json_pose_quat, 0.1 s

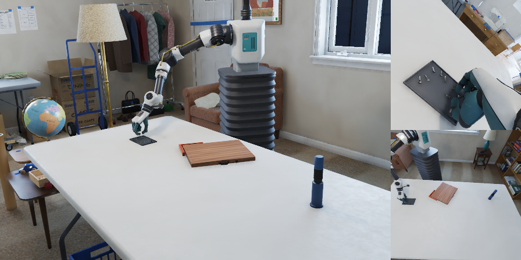R 196 -675 26, 2 -3 -100, 64 -77 4, 3, tips 17 34 106, 18 60 108, 6 43 74, -10 40 66, -22 39 60. Base. Camera 2347 -584 692, -95 10 -29, 12 99 -4
{"arm": {"position": [0.196, -0.675, 0.026], "rotation": [0.017, 0.941, 0.339, 0.007], "gripper": 0.003, "thumb": [0.017, 0.034, 0.106], "index": [0.018, 0.060, 0.108], "middle": [0.006, 0.043, 0.074], "ring": [-0.010, 0.040, 0.066], "little": [-0.022, 0.039, 0.060]}, "base": [0.000, 0.000, 0.000]}

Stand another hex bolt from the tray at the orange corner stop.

{"arm": {"position": [0.202, -0.673, 0.011], "rotation": [0.018, 0.940, 0.339, 0.007], "ring": [-0.010, 0.040, 0.065], "little": [-0.021, 0.039, 0.060]}}
